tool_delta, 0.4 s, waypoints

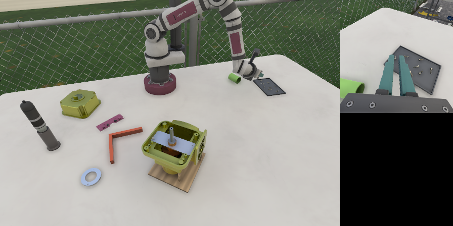R 435 498 855, 66 49 57, 64 3 -77, 10. Camera 561, -2 65 76, 100 4 0

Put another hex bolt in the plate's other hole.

R497498544496500499500
